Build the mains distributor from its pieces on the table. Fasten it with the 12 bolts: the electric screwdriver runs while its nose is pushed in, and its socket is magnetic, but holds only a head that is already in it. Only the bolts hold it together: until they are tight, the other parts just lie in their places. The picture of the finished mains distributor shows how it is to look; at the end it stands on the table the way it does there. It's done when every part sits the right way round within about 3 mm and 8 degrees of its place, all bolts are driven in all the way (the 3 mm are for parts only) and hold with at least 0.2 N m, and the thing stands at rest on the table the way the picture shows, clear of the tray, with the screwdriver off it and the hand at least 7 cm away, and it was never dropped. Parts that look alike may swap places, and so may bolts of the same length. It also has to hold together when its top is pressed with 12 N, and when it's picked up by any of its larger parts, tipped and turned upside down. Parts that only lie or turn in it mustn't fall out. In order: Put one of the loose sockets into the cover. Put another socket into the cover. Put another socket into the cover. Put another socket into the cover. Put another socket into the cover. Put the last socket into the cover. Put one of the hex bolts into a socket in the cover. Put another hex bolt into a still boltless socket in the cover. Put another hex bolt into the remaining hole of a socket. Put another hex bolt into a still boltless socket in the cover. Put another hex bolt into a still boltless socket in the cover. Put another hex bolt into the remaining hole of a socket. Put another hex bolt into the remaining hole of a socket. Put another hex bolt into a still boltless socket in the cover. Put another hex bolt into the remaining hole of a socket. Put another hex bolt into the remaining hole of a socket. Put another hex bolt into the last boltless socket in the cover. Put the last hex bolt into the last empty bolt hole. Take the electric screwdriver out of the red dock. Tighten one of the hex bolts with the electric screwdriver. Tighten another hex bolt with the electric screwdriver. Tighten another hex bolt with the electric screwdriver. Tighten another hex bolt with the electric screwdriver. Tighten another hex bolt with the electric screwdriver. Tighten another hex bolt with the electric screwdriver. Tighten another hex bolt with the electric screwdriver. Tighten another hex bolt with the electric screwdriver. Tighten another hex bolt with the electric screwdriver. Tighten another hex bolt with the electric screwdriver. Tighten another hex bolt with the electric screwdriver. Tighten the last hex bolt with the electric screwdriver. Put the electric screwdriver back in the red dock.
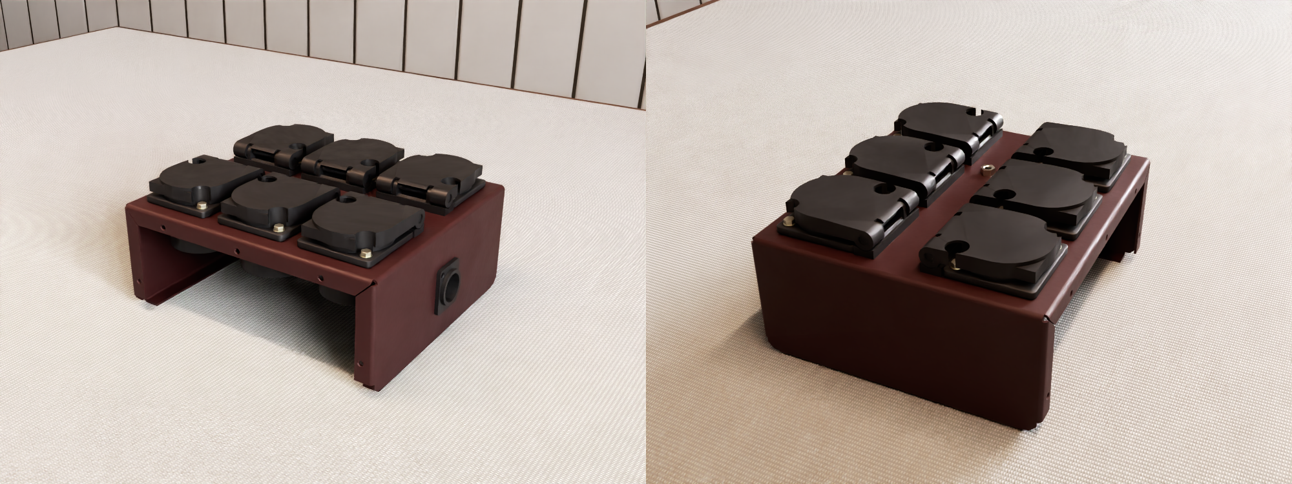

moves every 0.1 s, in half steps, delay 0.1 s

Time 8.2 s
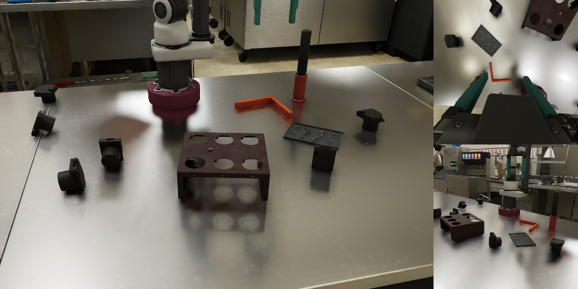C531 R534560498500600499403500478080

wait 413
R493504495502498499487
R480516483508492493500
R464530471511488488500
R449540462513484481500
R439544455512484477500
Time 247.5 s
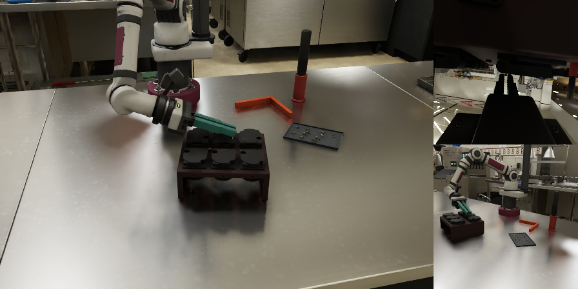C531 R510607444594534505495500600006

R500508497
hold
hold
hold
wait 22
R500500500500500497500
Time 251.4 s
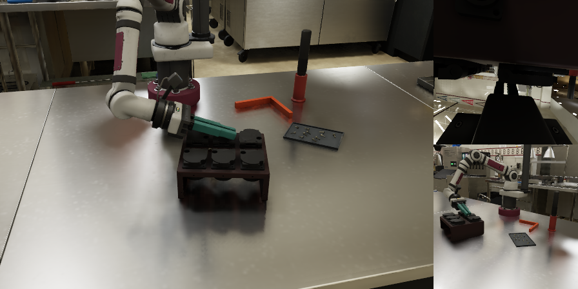C531 R510608443595532505495500600006

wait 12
R500500500500500500504
hold
hold
hold
hold
hold
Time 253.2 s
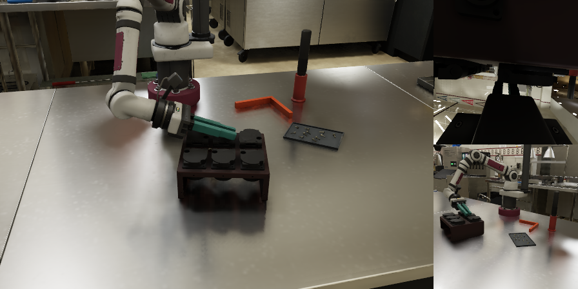C531 R510608443595532505495500600010

hold
hold
hold
hold
hold
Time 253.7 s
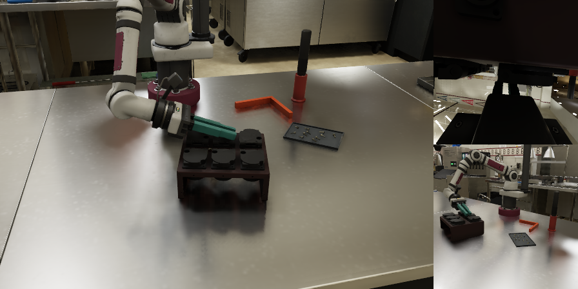C531 R510608443595532505495500600010

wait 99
R501498502500498500500
R509488508497494503500
R520480517494488508500
R536478529489478515500
R551482540483468520500
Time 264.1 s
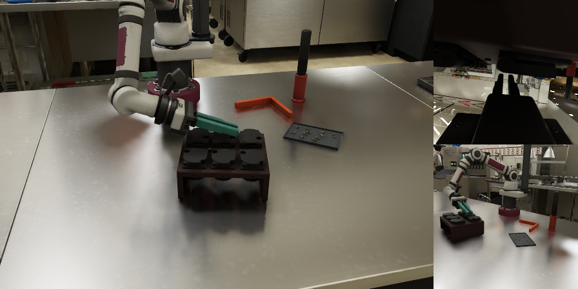C531 R513605446593536510489502599010

R566490549480460526500
R574500552477458528500
R576508551474456528500
R574516549472456529500
R572524546471456531500
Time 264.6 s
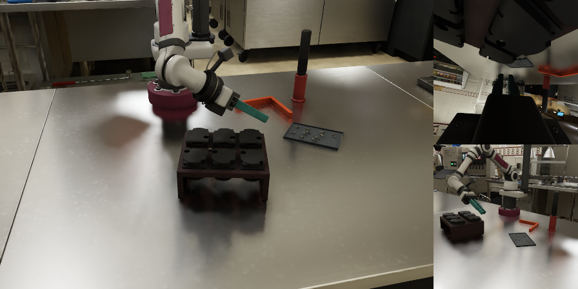C531 R533606460570565532448516584010

R570530548471458531500
R570534548470458529500
R570534548468460528500
R572534543468460528500
R572532543465460527500
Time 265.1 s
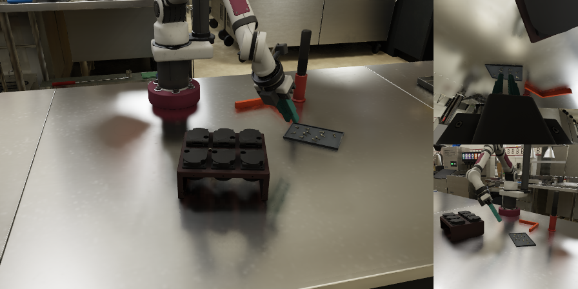C531 R550613471539587531419516556010

R573532545464460526500
R573530545463460524500
R572530546463462521500
R569526543463464519500
R561528537466468516500
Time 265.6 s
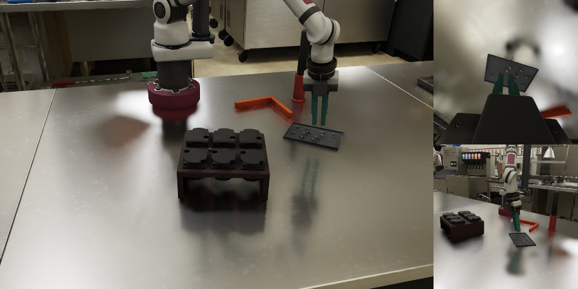C531 R570621482509599509402507518010

R549528529472476511500
R533528519481484506500
R519524513490490504500
R510516505
R503510500
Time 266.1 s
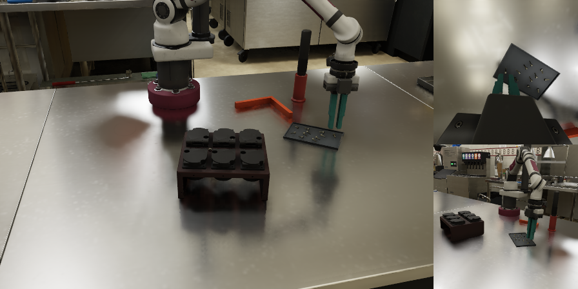C531 R580628488500600490400500500010

R499508498
R497506500
hold
R500500500
hold
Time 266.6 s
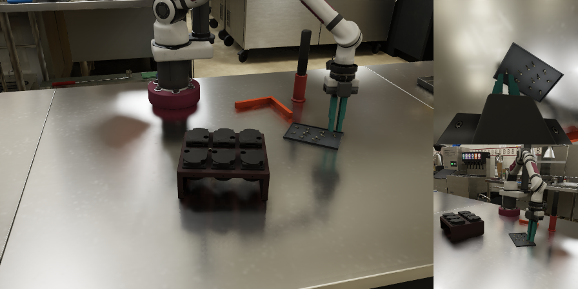C531 R580629488500600491400500500010

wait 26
R500502500
R497510500500496500500
R497518500500494500500
R497516500
R499510498
R500504500
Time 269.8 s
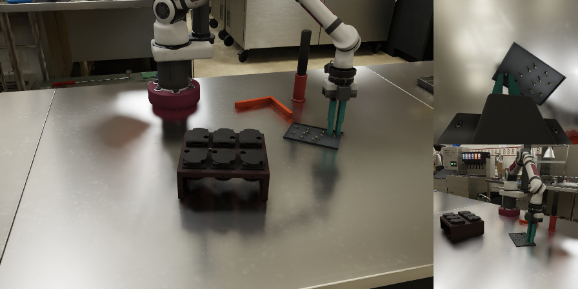C531 R580633488501600491400500497010

R500502500
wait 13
R500502500500500500497
hold
R500502500500500500504
R500502500500500500507
hold
hold
hold
hold
hold
hold
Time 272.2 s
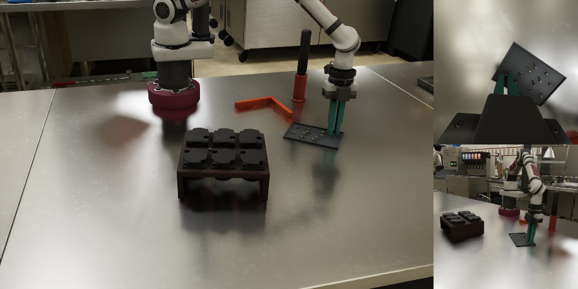C531 R580633488500600491400500497007

hold
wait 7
R499490498
R493476495503502497500
R481466487510506496500
R467460481520510496500
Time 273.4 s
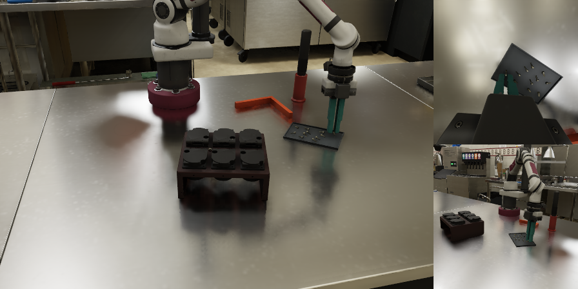C531 R578628486502600494400502499007

R450460470529516494500
R435460459536520490500
R427460455542524485500
R424460455544524483500
R421462455547524483500
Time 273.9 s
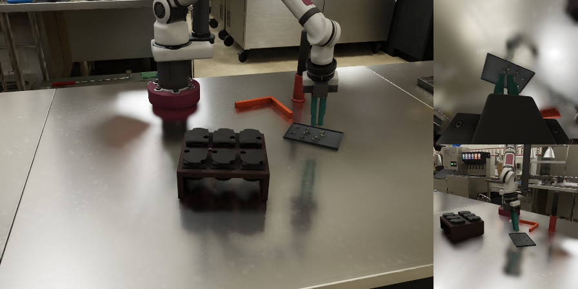C531 R561618476516596525403511520007

R418462455548526482500
R418464455548526482500
R419468456548526482500
R419468456548524482500
R418468457548524482500
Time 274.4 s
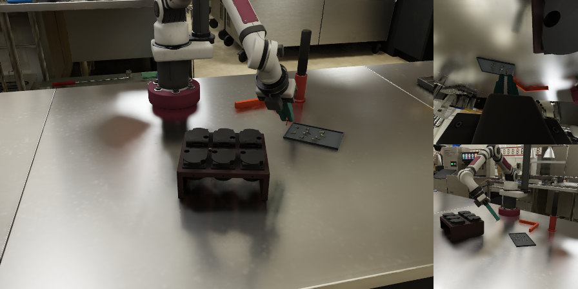C531 R537607464542570557414512549007

R416472459548526482500
R415476460548526482500
R423486463542522482500
R440496470535518485500
R458508479525514489500
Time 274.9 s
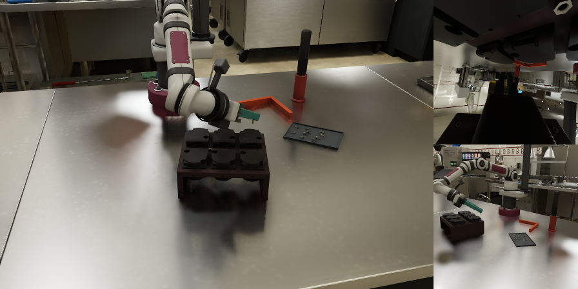C531 R518603455562541567426502567007

R473514487516510494500
R486514493509506498500
R497510497
R499508498500500500500
R500508500
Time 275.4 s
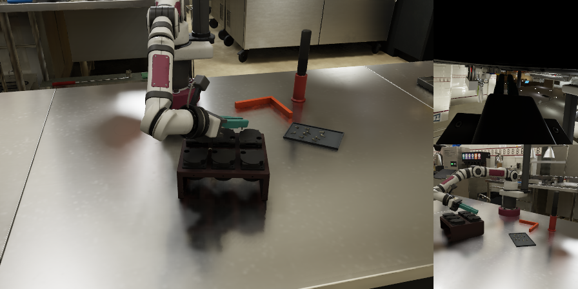C531 R515606453567534566430499571007

hold
hold
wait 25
R500502500502500499500
R500506500504500499500
R500508500
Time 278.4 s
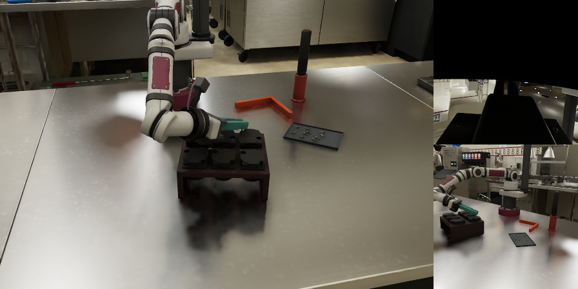C531 R515607453567533567429499571007

R500508500
hold
hold
hold
hold
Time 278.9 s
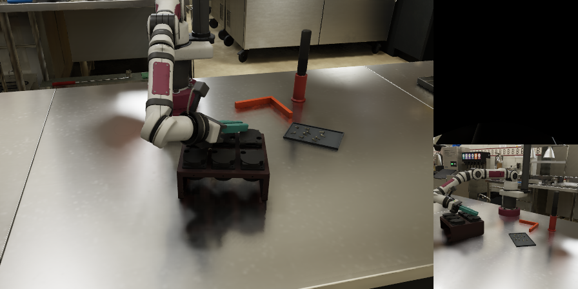C531 R515608453567532567430498571007

hold
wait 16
R500500500500500500514
R500500500500500500503
hold
hold
